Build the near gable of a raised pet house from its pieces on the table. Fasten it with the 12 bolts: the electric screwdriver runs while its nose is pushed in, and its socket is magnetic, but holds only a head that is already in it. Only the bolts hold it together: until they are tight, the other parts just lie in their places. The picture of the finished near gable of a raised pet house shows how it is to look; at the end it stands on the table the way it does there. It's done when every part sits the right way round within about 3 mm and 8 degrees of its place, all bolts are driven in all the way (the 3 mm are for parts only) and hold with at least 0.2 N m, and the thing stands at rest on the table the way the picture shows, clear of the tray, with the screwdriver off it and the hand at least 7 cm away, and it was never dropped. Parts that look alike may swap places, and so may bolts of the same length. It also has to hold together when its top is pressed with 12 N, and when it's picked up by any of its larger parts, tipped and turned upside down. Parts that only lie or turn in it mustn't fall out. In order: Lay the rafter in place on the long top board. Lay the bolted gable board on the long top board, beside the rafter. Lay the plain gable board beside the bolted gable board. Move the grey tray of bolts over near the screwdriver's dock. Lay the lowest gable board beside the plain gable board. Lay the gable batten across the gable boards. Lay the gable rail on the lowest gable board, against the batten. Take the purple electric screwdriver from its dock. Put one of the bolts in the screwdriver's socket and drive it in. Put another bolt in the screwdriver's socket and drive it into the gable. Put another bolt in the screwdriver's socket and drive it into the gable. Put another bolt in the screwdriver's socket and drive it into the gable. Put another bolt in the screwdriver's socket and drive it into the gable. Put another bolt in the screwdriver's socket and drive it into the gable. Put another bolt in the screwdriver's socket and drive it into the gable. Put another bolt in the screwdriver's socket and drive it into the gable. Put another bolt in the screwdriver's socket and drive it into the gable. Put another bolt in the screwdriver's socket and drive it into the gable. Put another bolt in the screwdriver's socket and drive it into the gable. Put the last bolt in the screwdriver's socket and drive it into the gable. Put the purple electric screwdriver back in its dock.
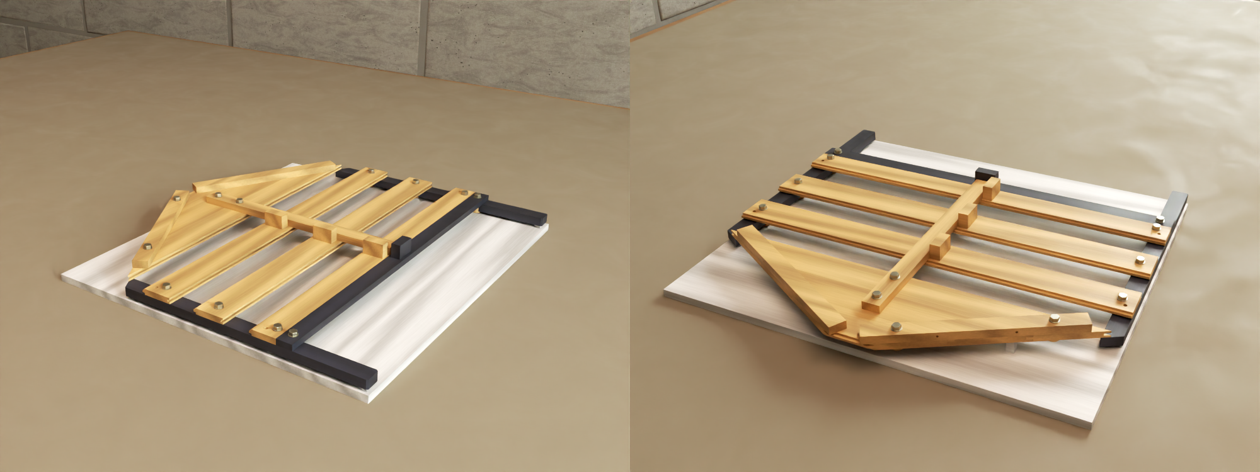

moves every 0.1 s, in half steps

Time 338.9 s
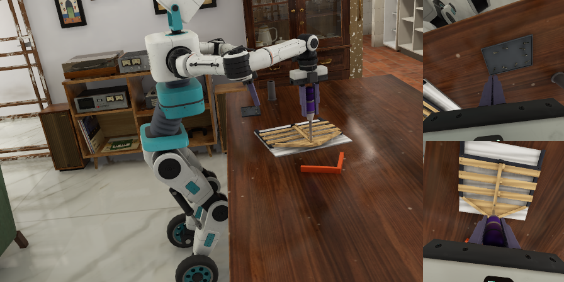C522 R576631614500600499598500520036e511568576 L537651728525597494523501597002e494589803

R499510502 L525488485491592482500
L523488485488592483500
L521488481481586482500
R500510500 L519488477472576480500
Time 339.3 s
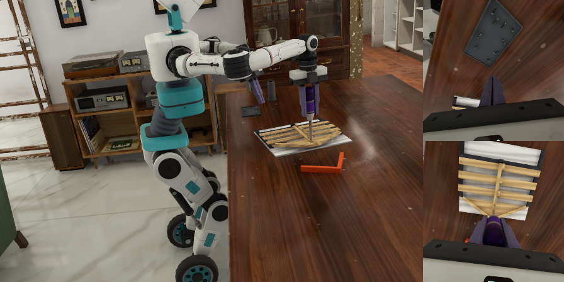C522 R576632614500600499598500520036e511568576 L542648724524591467579501561002e486587811

L514488470462562480500
L509488466452548479500
R499510502 L507488459442534479500
L505488455435522478500
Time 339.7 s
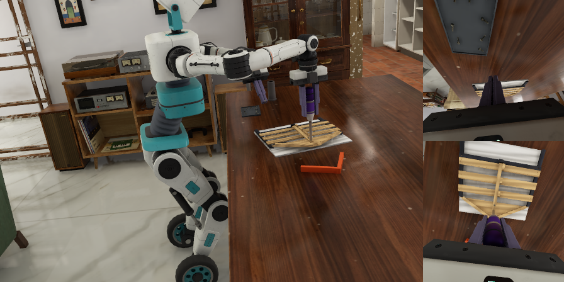C522 R576632614500600499598500520036e511568576 L544646717518569430596502527002e477596815

L503486456430514482500
L500484459429510483500
L499486466439506486500
L497490475455504489500
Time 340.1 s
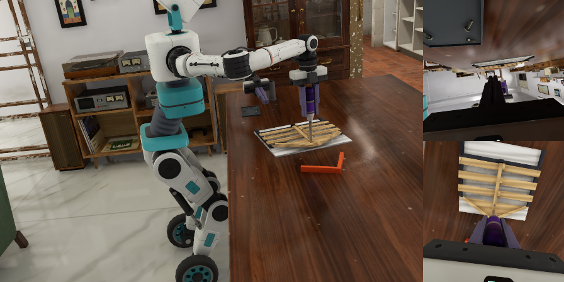C522 R576632614500600499598500521036e511568576 L545642709518525405598501519002e467617809

L497494485474504494500
hold
hold
hold
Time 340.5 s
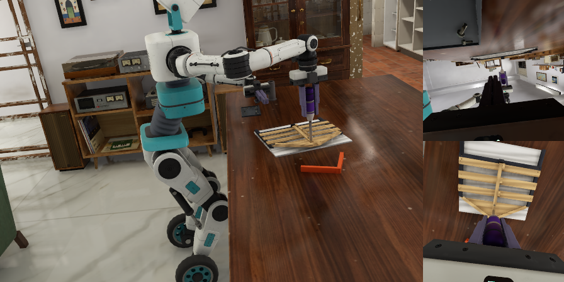C522 R576632614500600499598500520036e511568576 L544642707517513402599500517002e466622805

hold
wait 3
R500508500
R500504500
R493502505495500496500
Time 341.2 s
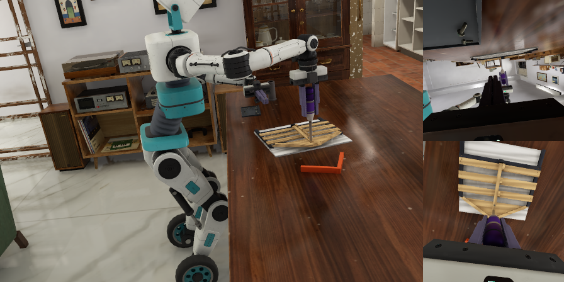C522 R576632614500600499598500520036e511568576 L544642707517513402599500517002e466622805

R485502516486500486500
R480502522480500481500
R480504522478500480500
R481510520480500481500
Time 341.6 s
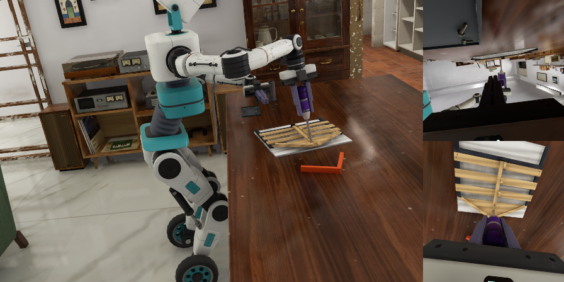C522 R572631618514598484597489521036e510567575 L544642707517513402599500517002e466622805

R481510520480500481500
R487504516486500486500
R495496506
R500476503
